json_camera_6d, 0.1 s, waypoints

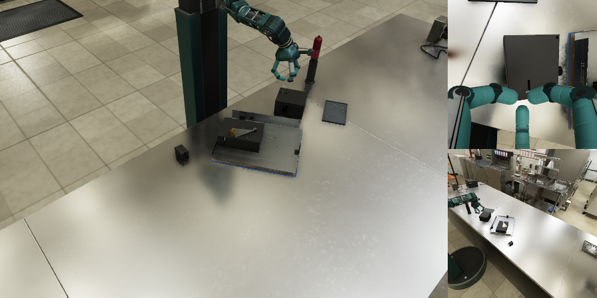R 268 -286 1466, 9 87 48, -78 36 -52, 16, tips 0 -16 136, 14 8 136, -14 8 136. Base. Camera 932, 0 -72 -69
{"arm": {"position": [0.268, -0.286, 1.466], "rotation": [0.623, 0.321, -0.713, -0.776, 0.363, -0.515], "gripper": 0.016, "thumb": [0.000, -0.016, 0.136], "index": [0.014, 0.008, 0.136], "middle": [-0.014, 0.008, 0.136]}, "base": [0.000, 0.000, 0.000]}

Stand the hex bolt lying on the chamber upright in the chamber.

{"arm": {"position": [0.255, -0.268, 1.465], "rotation": [0.318, 0.583, -0.748, -0.948, 0.206, -0.242], "gripper": 0.016, "thumb": [0.000, -0.016, 0.136], "index": [0.015, 0.009, 0.136], "middle": [-0.014, 0.008, 0.136]}, "base": [0.000, 0.000, 0.001]}
